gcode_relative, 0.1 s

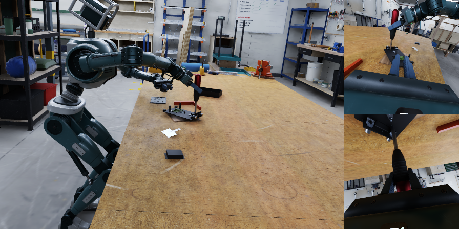R 612 -126 160, 79 14 -60, -17 98 0, 34. L 462 71 114, 37 -93 -5, -93 -37 -1, 12. Base. Camera 434 -1713 511, 3 95 -30, 100 -1 6

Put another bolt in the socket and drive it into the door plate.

T1 G91 G1 X0.0 Y0.0 Z0.0 A0.0 B0.0 C0.0 S0.1
